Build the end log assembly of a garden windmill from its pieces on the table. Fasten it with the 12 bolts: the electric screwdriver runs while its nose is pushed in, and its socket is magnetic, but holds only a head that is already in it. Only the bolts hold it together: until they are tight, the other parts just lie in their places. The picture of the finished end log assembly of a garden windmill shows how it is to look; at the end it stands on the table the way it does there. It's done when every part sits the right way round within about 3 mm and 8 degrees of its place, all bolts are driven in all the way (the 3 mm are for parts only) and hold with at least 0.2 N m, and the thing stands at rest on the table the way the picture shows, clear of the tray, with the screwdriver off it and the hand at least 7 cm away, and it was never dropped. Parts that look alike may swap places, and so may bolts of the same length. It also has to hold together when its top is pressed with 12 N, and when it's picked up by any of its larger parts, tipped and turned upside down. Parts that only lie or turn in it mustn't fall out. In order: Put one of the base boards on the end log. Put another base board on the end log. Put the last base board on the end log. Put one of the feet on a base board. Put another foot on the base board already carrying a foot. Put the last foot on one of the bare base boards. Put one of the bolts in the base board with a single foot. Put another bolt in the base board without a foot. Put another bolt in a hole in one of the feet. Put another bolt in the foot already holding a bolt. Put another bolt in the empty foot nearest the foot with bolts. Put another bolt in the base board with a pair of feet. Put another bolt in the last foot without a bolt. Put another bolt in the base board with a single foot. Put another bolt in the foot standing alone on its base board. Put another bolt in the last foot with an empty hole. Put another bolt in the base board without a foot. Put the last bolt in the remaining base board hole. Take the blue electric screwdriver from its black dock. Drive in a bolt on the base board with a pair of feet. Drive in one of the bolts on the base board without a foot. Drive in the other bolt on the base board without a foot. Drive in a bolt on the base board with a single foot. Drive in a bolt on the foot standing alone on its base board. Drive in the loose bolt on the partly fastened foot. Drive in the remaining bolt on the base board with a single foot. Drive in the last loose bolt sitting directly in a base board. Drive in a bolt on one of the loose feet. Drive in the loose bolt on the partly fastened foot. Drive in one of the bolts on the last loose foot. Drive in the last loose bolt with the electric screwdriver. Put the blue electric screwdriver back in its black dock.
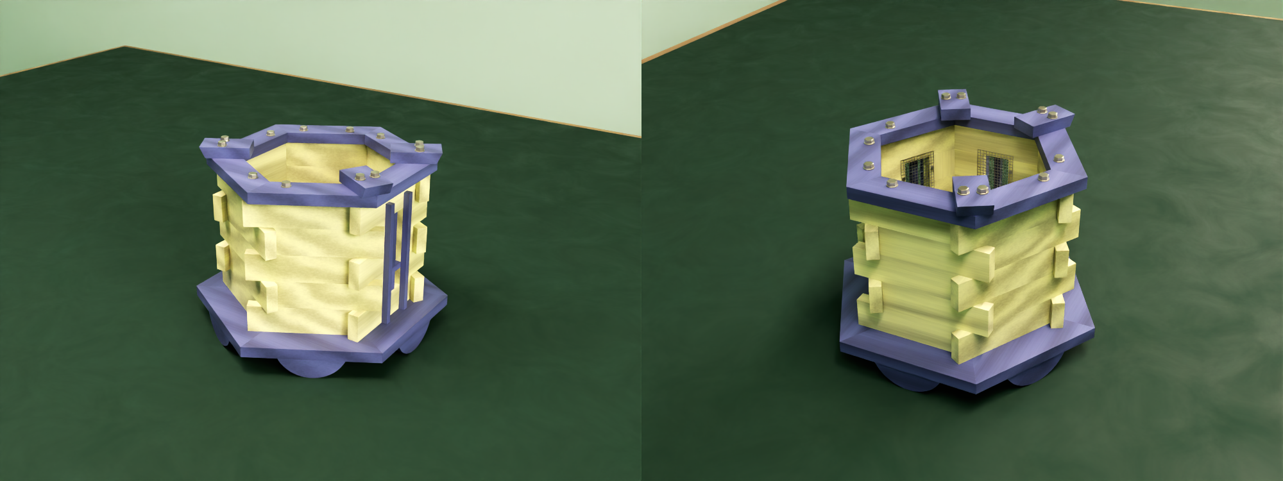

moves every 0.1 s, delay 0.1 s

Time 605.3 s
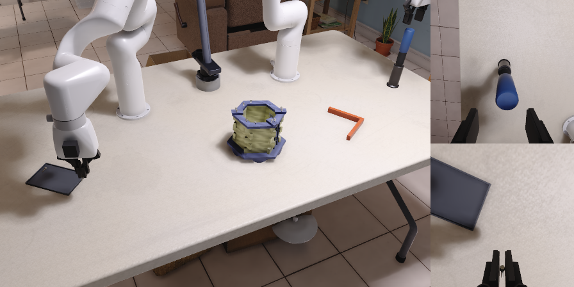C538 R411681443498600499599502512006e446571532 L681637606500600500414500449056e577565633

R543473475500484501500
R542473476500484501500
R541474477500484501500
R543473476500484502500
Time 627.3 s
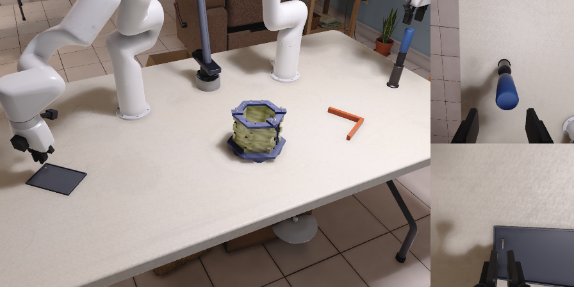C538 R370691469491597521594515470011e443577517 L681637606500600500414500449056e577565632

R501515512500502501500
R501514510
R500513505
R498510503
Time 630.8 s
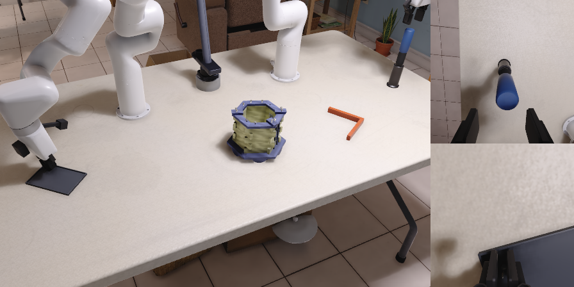C538 R372700472508598516581502442011e439578512 L681637606500600500414500449056e577565632

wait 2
R500500500
hold
R500502500
R500503500500499499500
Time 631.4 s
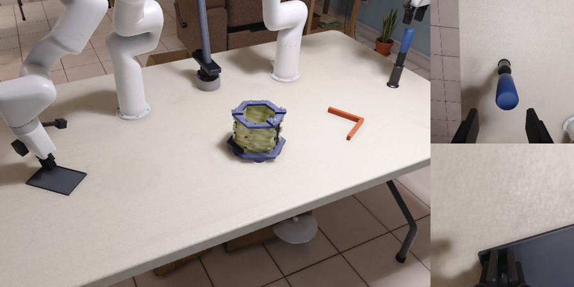C538 R372700472509599514581501441011e437578513 L681637606500600500414500449056e577565632

R500504500
R499503500500500500500
R500500500500500500500
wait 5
R500500500500500500489
R501500500
hold
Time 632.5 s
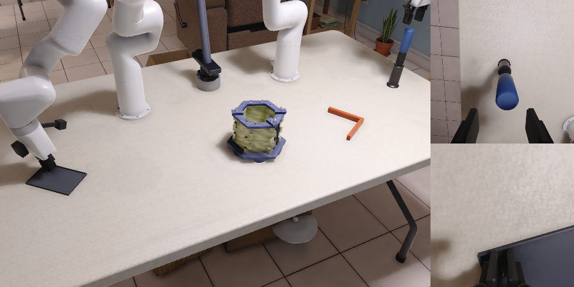C538 R372701472510598514582500442011e437578512 L681637606500600500414500449056e577565632

hold
hold
hold
hold
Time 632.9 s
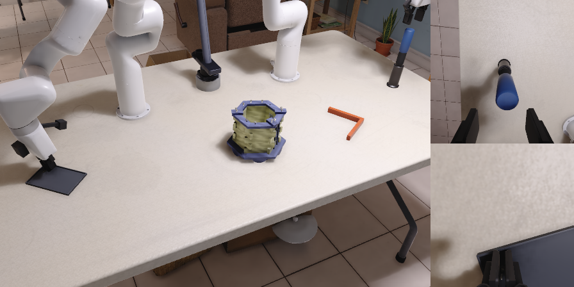C538 R372701472510598514582500442006e437578512 L681637606500600500414500449056e577565632

hold
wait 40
R500493500
R500482500
R499468500
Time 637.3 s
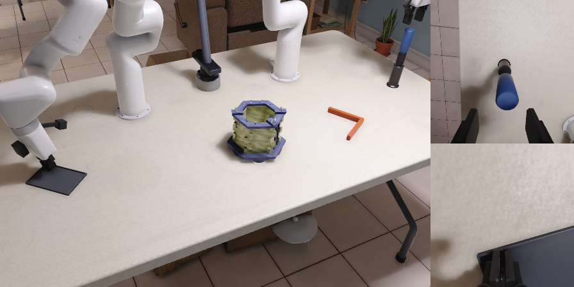C538 R372700472510598514582500442006e437578513 L681637606500600500414500449056e577565632

R500459501
R500452501e512491524
R501449500e520498517
R502447499
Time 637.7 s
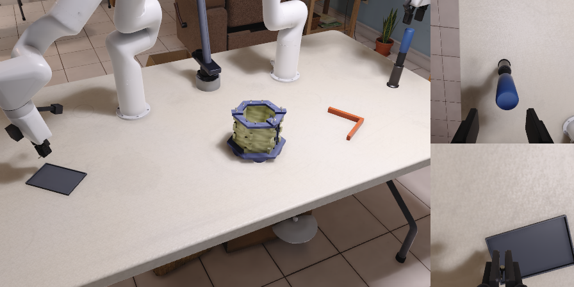C538 R372685472509599513581500442006e439572523 L681637606500600500414500449056e577565633

R500446499
R501447500
R500449499
R499448500e504499506
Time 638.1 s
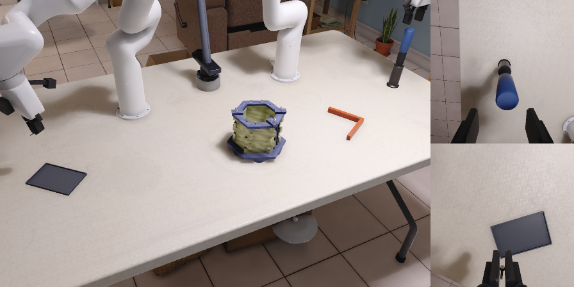C538 R372663472509599513582500442006e447572529 L681637606500600500414500449056e577565633

R499448501
R500450502
R500451501501500500500e497498504
R500460501
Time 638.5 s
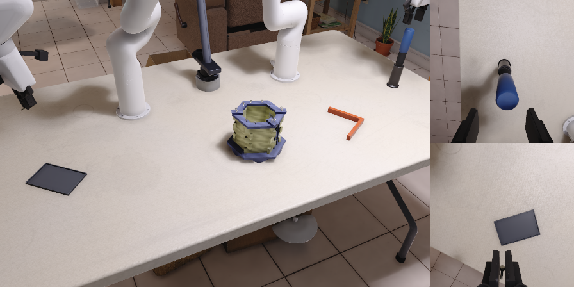C538 R372642473509599513582500442006e449573531 L681637606500600500414500449056e577565633

R500469500
R500480499
R500491499
hold
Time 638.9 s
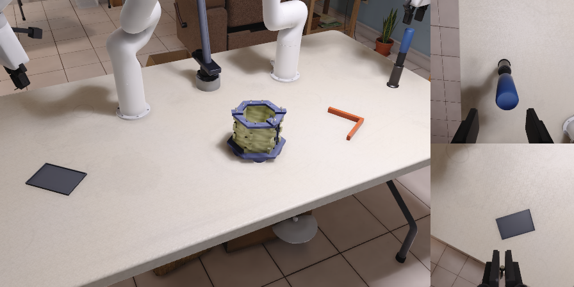C538 R372629473509599514582501442006e448572532 L681637606500600500414500449056e577565632

hold
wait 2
R501501499500499500500
R508503497501494499500
R523509492504485497500e499497507
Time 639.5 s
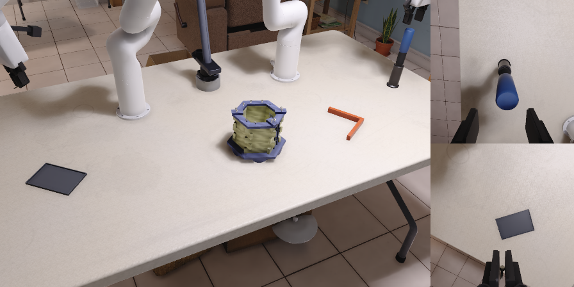C538 R372629472509599514582501442006e447572532 L681637606500600500414500449056e577565632

R541514488508472496500e496495511
R554517485513461495500e492494512
R557514486515457496500e490494508
R553511488515459498500e489495504
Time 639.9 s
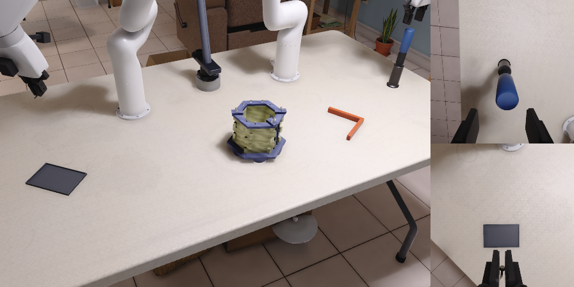C538 R387634468507596528597500476006e446570535 L681637606500600500414500449056e577565632

R551507489515460500500
R551504490516460503500e502502495
R557502490518455506500
R570500489520446511500e528511497
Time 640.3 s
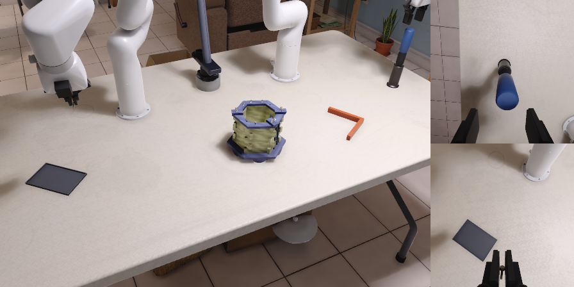C538 R409637464484587547594499534006e444569536 L681637606500600500414500449056e577565632

R593498488522435519500e538514507
R608494493519430528500e540515519
R620493502512430532500e536513530
R627491515504433532500e528511538
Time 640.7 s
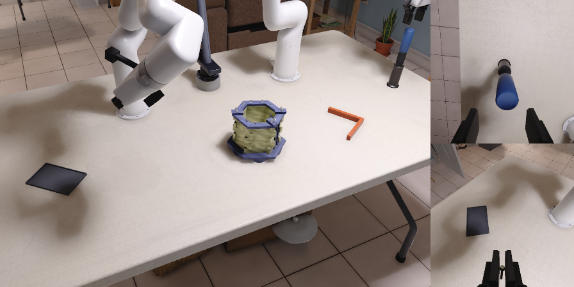C538 R444636460428563530536496593006e457574538 L681637606500600500414500449056e577565632

R627490531497438529500e520508540
R629490548492441525500e514508540
R621490563488446520500e510507538
R608489574487452515500e506507535
